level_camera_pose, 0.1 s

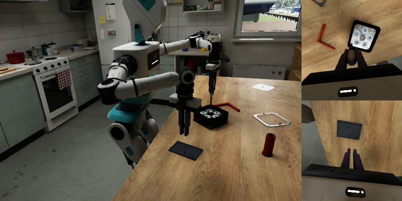R 125 489 786, 0 100 0, 81 0 -59, 12. L 366 458 1230, 0 100 -1, -59 -1 -81, 29. Base. Camera 650, -2 39 92, 100 5 0
R531622446500600500581500441012 L591615558500600499441499419029 B500500500

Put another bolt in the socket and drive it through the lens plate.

R531622447 L592615558500600499441500419000
